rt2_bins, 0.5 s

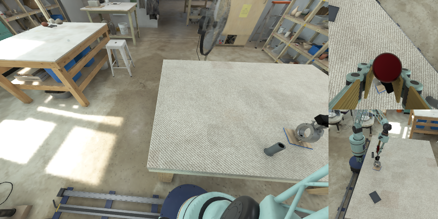R 578 -563 339, -24 -31 -92, -80 60 0, 34. Base. Head 12 50. Camera 55 226 686, 63 13 -77, 21 -98 0

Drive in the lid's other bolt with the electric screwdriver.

0 128 127 126 128 128 128 226 128 128 128 128 128
